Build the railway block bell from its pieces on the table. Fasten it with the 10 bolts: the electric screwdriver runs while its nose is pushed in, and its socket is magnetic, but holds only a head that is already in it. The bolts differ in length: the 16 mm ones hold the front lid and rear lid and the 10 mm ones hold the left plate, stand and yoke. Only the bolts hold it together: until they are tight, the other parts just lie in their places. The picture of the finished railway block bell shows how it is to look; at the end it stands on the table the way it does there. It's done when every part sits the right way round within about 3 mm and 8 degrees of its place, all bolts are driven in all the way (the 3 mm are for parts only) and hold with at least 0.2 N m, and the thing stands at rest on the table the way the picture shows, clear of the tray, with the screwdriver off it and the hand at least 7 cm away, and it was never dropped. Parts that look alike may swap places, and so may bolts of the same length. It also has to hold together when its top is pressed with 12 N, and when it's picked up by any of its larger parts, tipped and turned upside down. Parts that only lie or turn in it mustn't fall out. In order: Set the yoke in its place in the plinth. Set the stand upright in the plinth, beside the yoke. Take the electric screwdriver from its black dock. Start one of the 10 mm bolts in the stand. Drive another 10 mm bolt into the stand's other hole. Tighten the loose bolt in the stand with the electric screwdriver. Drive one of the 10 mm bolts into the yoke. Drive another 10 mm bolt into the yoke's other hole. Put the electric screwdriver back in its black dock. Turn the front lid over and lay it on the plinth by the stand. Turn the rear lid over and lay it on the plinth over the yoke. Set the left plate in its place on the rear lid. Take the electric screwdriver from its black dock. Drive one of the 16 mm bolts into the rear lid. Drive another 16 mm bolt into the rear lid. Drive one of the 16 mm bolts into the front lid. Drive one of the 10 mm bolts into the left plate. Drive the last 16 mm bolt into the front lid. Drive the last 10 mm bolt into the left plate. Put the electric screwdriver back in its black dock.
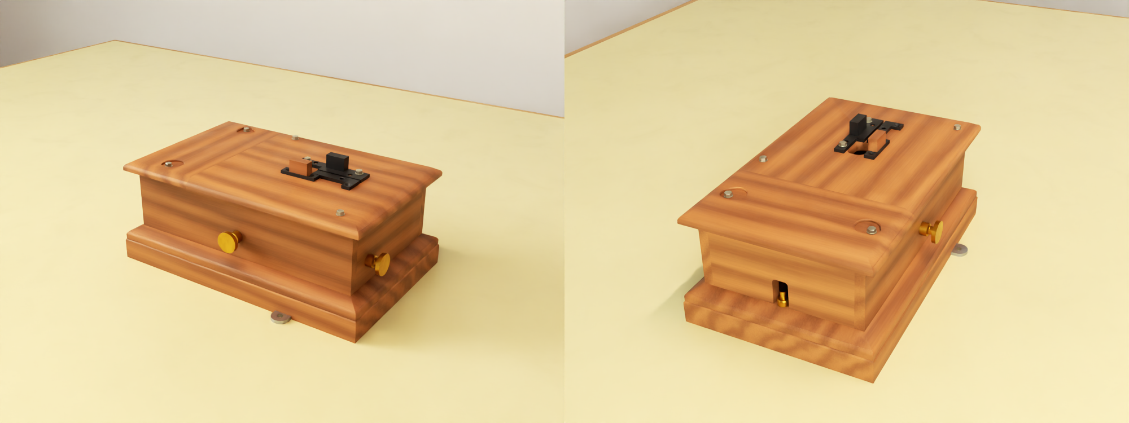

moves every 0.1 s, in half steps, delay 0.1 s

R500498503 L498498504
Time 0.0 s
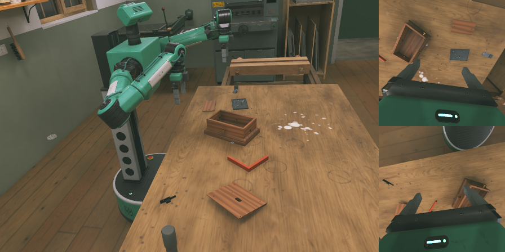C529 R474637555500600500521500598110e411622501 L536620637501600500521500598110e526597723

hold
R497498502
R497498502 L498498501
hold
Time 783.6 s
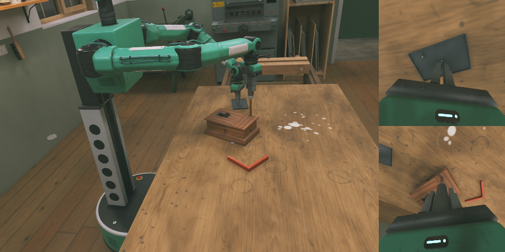C529 R560644581500600500547500412035e488581522 L557702672500600500446500416008e495596720

R499508498
hold
hold
R497508500
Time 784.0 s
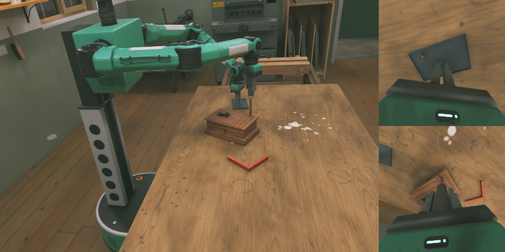C529 R560645581500600500547500412035e488581522 L557702672500600500446500416008e494596720

hold
R497510500
hold
hold
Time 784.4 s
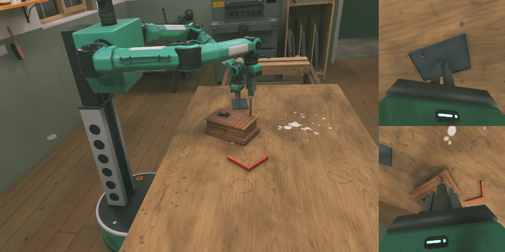C529 R560645581500600500547500412035e488581522 L556702672500600500446500416008e494596720

hold
hold
R496510498
hold
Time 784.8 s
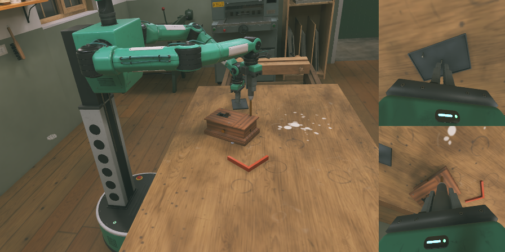C529 R560645581500600500547500412035e488581522 L557702672500600500446500416008e495596720

R499510498
hold
hold
R497510500
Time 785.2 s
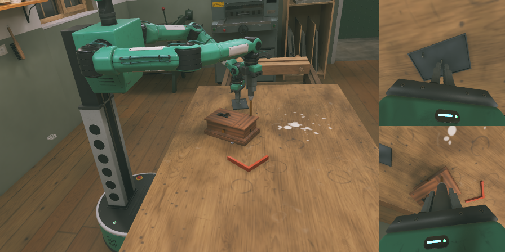C529 R560645581500600500547500412035e488581522 L556702672500600500446500416008e494596720

hold
hold
hold
hold
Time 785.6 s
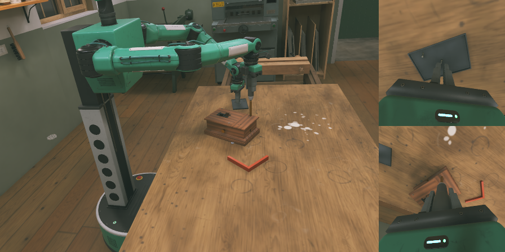C529 R560645581500600500547500412035e488581522 L556702672500600500446500416008e495596720

R497508500
hold
hold
R496508501
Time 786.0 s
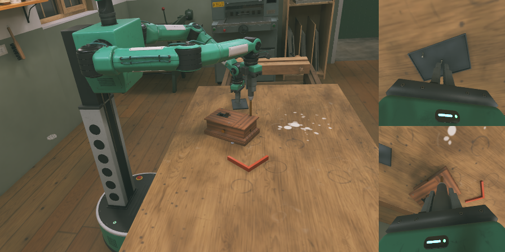C529 R560645581500600500547500412035e488581522 L557702672500600500446500416008e495596720

hold
R497508500
hold
R497510500
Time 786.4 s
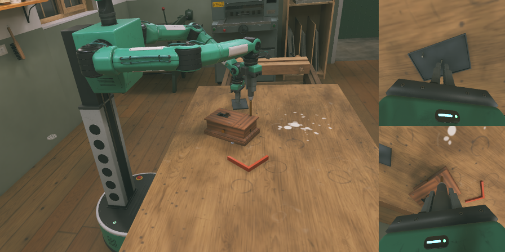C529 R560645581500600500547500412035e488581522 L557702672500600500446500416008e494596720

hold
R496510498
hold
hold
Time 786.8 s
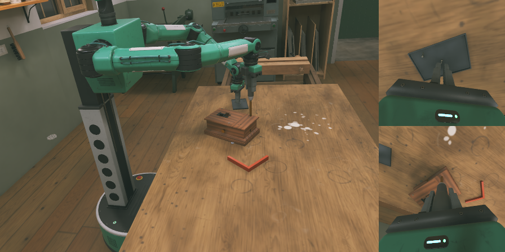C529 R560646581500600500547500412035e488581522 L556702672500600500446500416008e494596720

R497510500
hold
hold
R499510498
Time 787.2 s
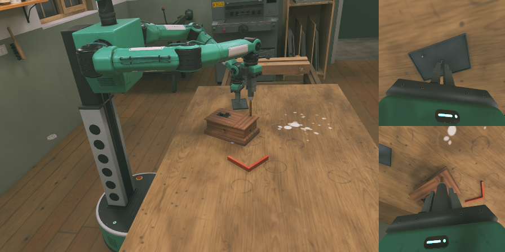C529 R560646581500600500547500412035e488581522 L557702672500600500446500416008e494596720

hold
hold
hold
hold
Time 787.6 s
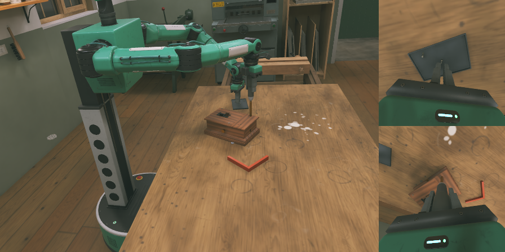C529 R560646581500600500547500412035e488582522 L556702672500600500446500416008e494596720

hold
hold
hold
hold
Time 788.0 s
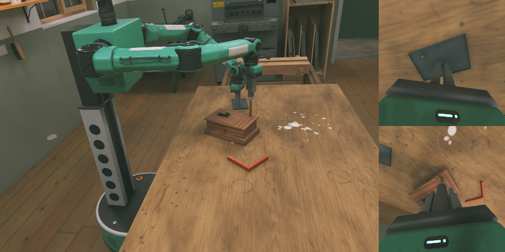C529 R560646581500600500547500412035e488582522 L556702672500600500446500416008e494596720

hold
hold
hold
hold
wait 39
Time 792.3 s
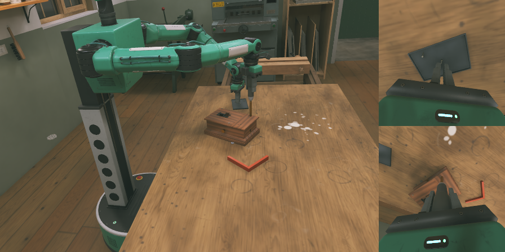C529 R560646581500600500547500412035e488582522 L557702672500600500446500416008e494596720

hold
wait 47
L500502500
L501506502
L501508502500498500500
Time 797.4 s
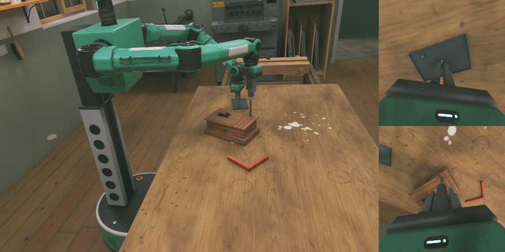C529 R560646581500600500547500412035e488582522 L557702672500600500446500416008e495596720

L500506500
L500508500
L499506498
L499504498
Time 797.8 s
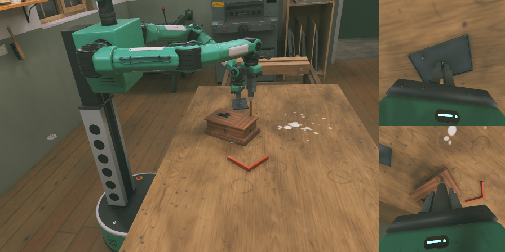C529 R560646581500600500547500412035e488582522 L557705672500600500447500415008e495597719

L497502500
hold
L497498500500500500492
hold
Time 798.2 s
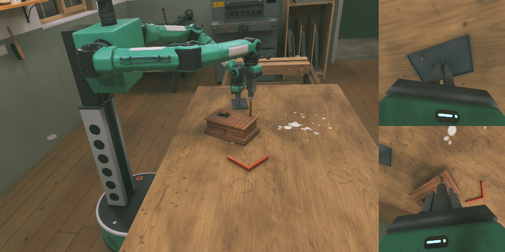C529 R560646581500600500547500412035e488582522 L557705672500600500447500415006e495598719

L499498498
hold
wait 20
R497506500 L497494500
R497504500 L497488500
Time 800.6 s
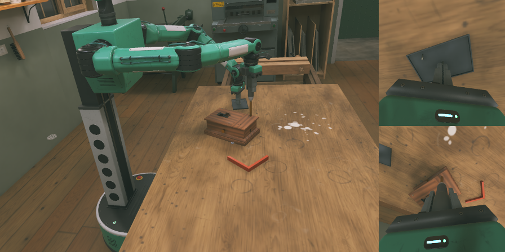C529 R560646581500600500547500412035e488582522 L557705672500600500447500415002e495598719

R497500500 L494476492499502498500
R497496500 L492464481495504496500
R497490500 L483452468488510494500
R496484498 L474442455483514490500
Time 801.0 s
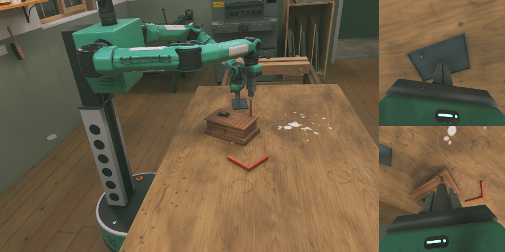C529 R560645581500600500547500412035e488581522 L556701671501600499446500416002e494596721

R494470502506500501500 L465438439478520486500
R490452507512500504500 L462434424475522481500
R480444514521500510500 L458436419473524479500
R470440521531500517500 L459436414472524478500e478488525
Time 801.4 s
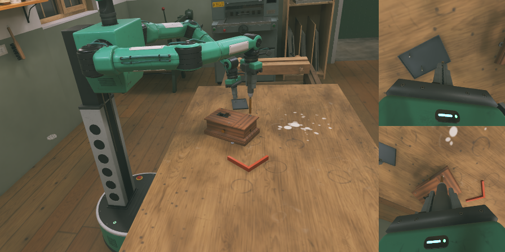C529 R559640582499600504547504412036e488579521 L550689659510598483435494424002e488591729

R464432532544500525500 L459432414471524476500
R460426540554500528500 L458428412473524475500
R458432541554500528500 L456426416473524475500
R457446540546500524500 L453430418474522474500e486494512
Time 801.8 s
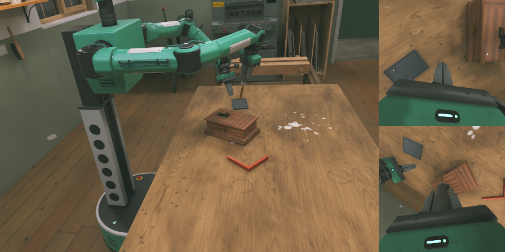C529 R553627589483593532544536418035e487581515 L542675641521590462422493438002e483589734

R465470534533500519500 L457438432477518474500
R473488528521500512500 L464448442482516478500
R482504520512500506500 L475464461487512485500
R489506512 L483474475490508490500
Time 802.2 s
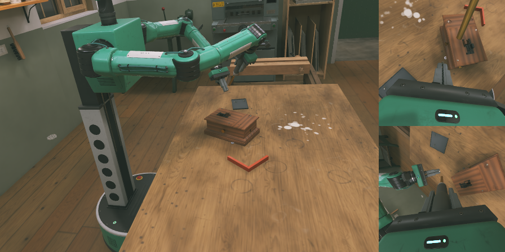C529 R546620596472579554537561430036e486587513 L534662627530578445413498450002e480588737

R492504506 L491486487
R494500502
hold
hold
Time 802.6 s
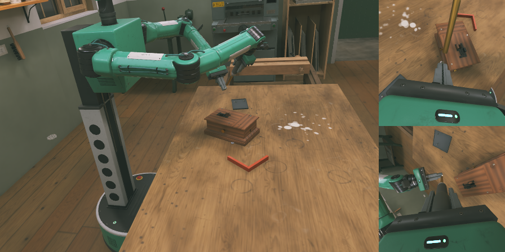C529 R545621598471578556537563431036e486588513 L532659624531574441411500453002e479589738

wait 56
R497498500
R494502502
R492508506
R491514509
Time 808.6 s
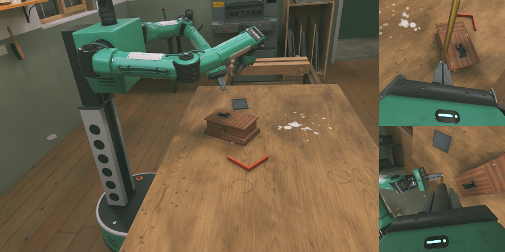C529 R545622599471578555537563431035e486588513 L532659624531574441412500453002e479589737

R491514509
R491512509
R492508506
R492504503 L496496498
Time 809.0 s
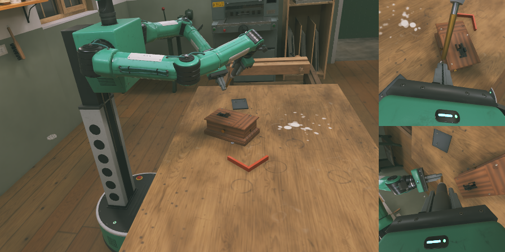C529 R544625601471578555537562431035e485590514 L532659624531574441412500453002e479589737

R493502500
R496500501
R497500500
R498498501
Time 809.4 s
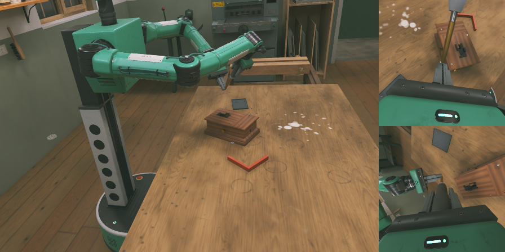C529 R543627601471578555537563431035e485591514 L532659624531575441412500453002e479589738

R497498502500502500500
hold
R494498499 L496496498
R495500496 L496496498499500498500
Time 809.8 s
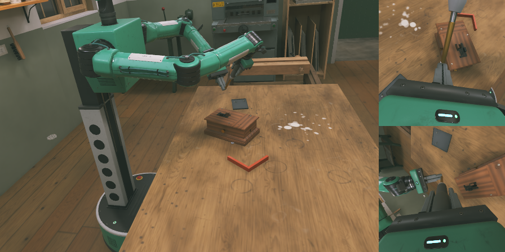C529 R543627602471578555536562431035e486591514 L532659624531575441412500453002e479589738

hold
R499500498
hold
R497500502
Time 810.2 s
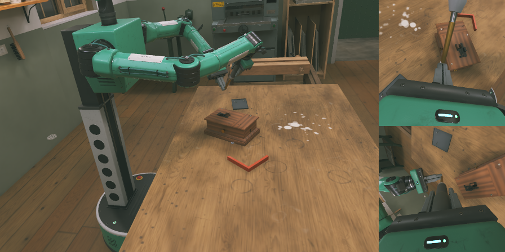C529 R543627602471578556536563431035e485592514 L532659624531574441412500453002e479589738

R495500503
R493504505
R493508505
R493510505
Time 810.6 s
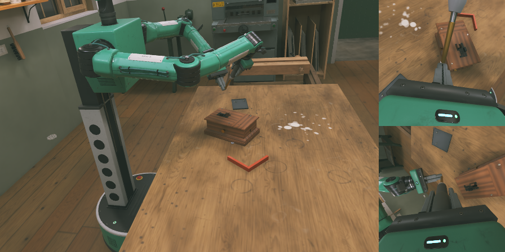C529 R543628602471578555536563431035e485592514 L532659624531575441412500453002e479589738

R493510505
R493506505
R494500502
R497492495
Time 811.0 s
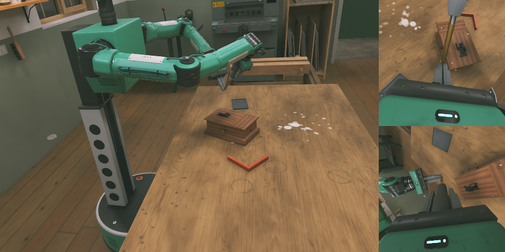C529 R543629603471578556536563431036e485592514 L531660624531575441412500453002e479589738

R497488492
R498490494
hold
hold
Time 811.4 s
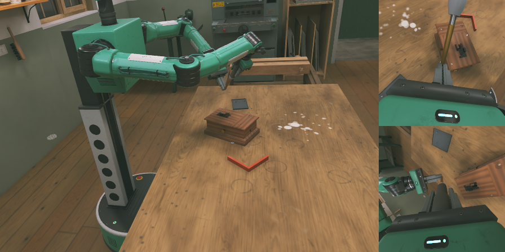C529 R543628602471578556536563431035e485592513 L532659624531574441412500453002e479589738

R496496498
hold
hold
hold
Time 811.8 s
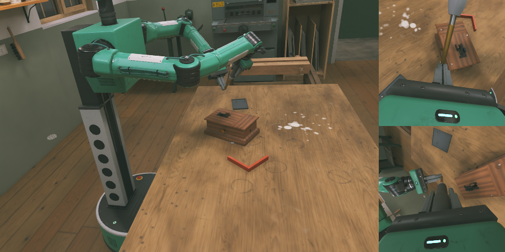C529 R543628602471578556536563431035e485592513 L532659624532574441412500453002e479589738

hold
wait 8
L497500500500500500514
L497500500500500500510
L498498497
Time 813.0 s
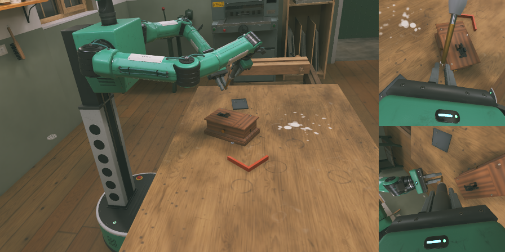C529 R543628602471578556536563431035e485592513 L532659624531574441412500453014e479589738

hold
hold
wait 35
R498494497
R499492496
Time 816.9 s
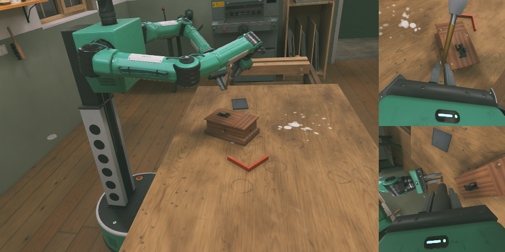C529 R543628602471578555536562431035e485592513 L532659624531574441412500453012e479589738

R499488491499500498500
R494486487496500498500 L497498500
R483488483488500494500 L497496502
R466496480476500487500 L495490503
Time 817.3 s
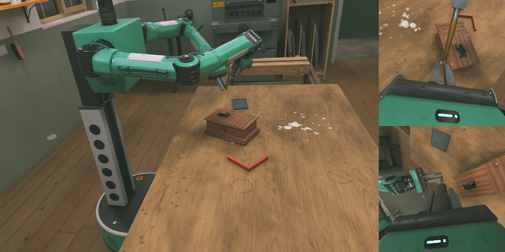C529 R543626601472579554537561430035e485590513 L532659624531574441412500453012e479589738

R446504475463500479500 L491486509502502499500
R426512474453498474500 L490486517505506497500
R417520472447500473500 L494490526510512493500
R420528476450500474500 L502498535518522487500
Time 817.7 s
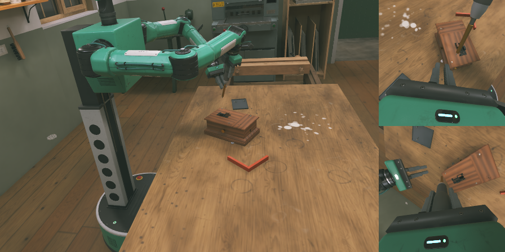C529 R531628596486595529545532416036e484582505 L531657627531575441410503456012e477588739

R435532480459500480500 L510512539525534483500
R457532484471500486500 L514524541528544478500e505484497
R475526488483500493500e502500510 L515532543533550477500
R485516493 L517534542534552476500e515492490
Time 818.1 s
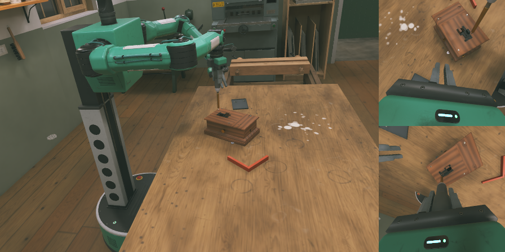C529 R520635592500600502547502412036e483574505 L533660635527581447404521482012e475585741

R492510496 L517536542536554478503
R496498498500500500500 L520530542534556479500
L516536545532558483496
R497496500 L518534543530558484500
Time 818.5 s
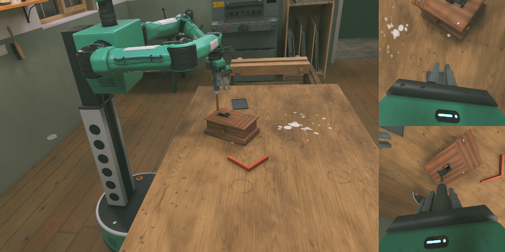C529 R518638591500600500547500411036e483575505 L537668644522588459410534527015e478584739

L521536544530560484500
L521536544529560485500e523498481
L521536544528560488500
L520532547528562491500
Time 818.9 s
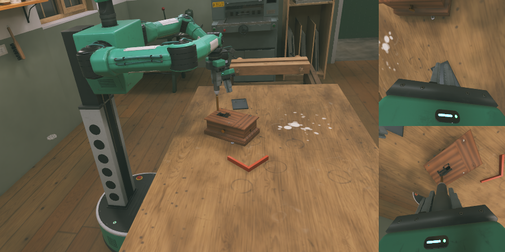C529 R519638592500600500547500412036e483575505 L542677654516594469435533568010e481584737

L519532548527562493500
L519534548525564494500
L520534547524564496500
L523532547522564497500e527506472
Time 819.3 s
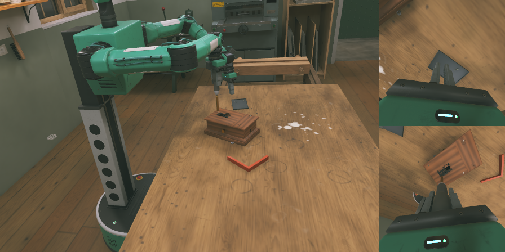C529 R519638592500600500547500412036e483575505 L547684664509598481473520594010e484585733

L523532547522564500503
L520534542521562502500
L515540539519558503496
L515536529514548502500
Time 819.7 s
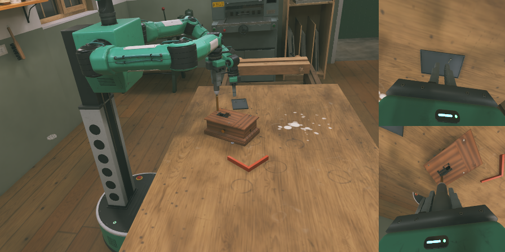C529 R518638592500600500547500412036e483574505 L552692674503600493518506598013e489586728

L510536522509534503500
L506534513506520501500
L503528508504510499500
L500518503
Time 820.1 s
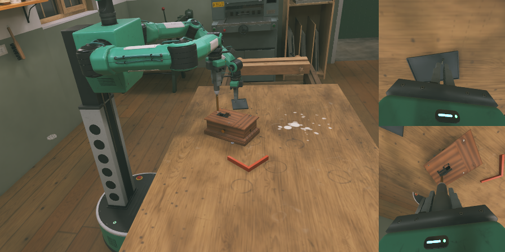C529 R519638592500600500547500412036e483574505 L554700678500600499539501592009e492590724

L498510501
L497502500500500500500
hold
hold
